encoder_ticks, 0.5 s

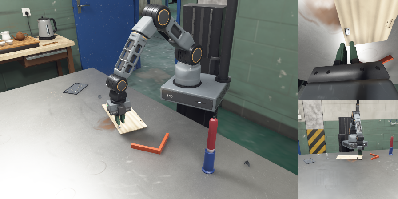R joints 20 40 103 0 37 -74, 489 -159 826, -1 0 -100, -81 59 0, 11. Torso joints 480. Base. Camera 1324 463 1477, -77 -43 -47, -48 88 -2
2279,2501,3223,2044,2468,1210,11,480,0,0,2048

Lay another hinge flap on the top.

2278,2485,3227,2045,2480,1209,11,480,0,0,2048
